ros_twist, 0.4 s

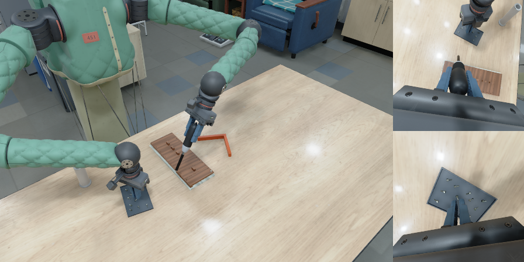R 719 -208 788, 0 0 -100, -90 -44 1, 6. L 750 33 964, 0 -51 -86, -100 1 -1, 32. Base. Camera 1422 -450 1693, -61 46 -65, 62 78 -2

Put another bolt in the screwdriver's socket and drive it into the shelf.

right_twist: {linear: {x: 0.000, y: 0.000, z: -0.016}, angular: {x: 0.00, y: 0.00, z: 0.00}}
right_gripper: {position: 0.008}
left_twist: {linear: {x: 0.000, y: 0.000, z: 0.000}, angular: {x: 0.00, y: 0.00, z: 0.00}}
left_gripper: {position: 0.000}
cmd_vel: {linear: {x: 0.000, y: 0.000}, angular: {z: 0.000}}
